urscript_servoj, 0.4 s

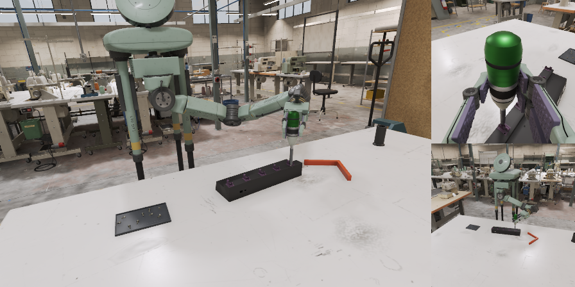R joints -88 67 60 79 58 77 60, 738 326 181, 67 -67 -32, -70 -71 0, 37. Torso joints 601. Base. Camera 1355 -198 429, -87 35 -34, 39 92 -6
servoj([-1.5363, 1.1762, 1.0412, 1.3785, 1.0041, 1.3413, 1.0481])
rq_move(177)
set_torso([0.601])
set_base([0.000, 0.000, 0.0000])

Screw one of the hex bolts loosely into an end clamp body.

servoj([-1.5333, 1.1806, 1.0426, 1.3778, 1.0079, 1.3398, 1.0460])
rq_move(212)
set_base([0.000, 0.000, 0.0002])
